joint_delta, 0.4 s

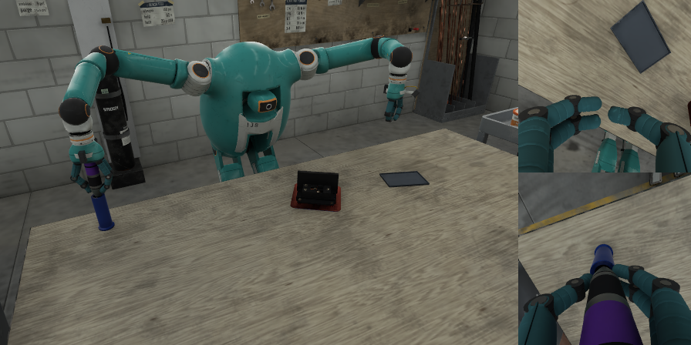R joints 70 114 -71 81 115 -73 -91, 374 -649 142, 0 0 -100, 26 97 0, 22, tips 0 -21 145, 12 18 146, -12 19 146. L joints 68 98 -39 109 -79 92 -28, 436 405 183, 0 0 -100, 49 -87 0, 7, tips 0 13 130, 12 -11 131, -12 -12 131. Torso joints 415. Base. Camera 1409 -568 664, -81 35 -47, 41 91 -3

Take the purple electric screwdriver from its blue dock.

R530526562483490399500485t500531484i500478491m500477491 L499500500500500499499501t500500500i500500500m500500500 B500500500
